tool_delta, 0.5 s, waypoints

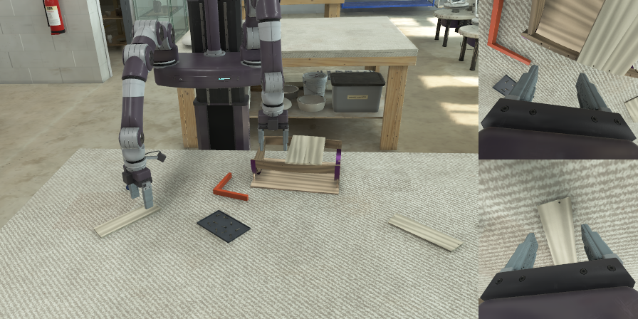R -358 788 1246, 0 100 0, 67 0 -75, 78. L 86 660 1345, 0 100 1, 100 0 -8, 68. Base. Camera 841, -2 46 89, 100 4 0

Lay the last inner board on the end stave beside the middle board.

R499501539500500500500 L499498500500499503500 B500500500
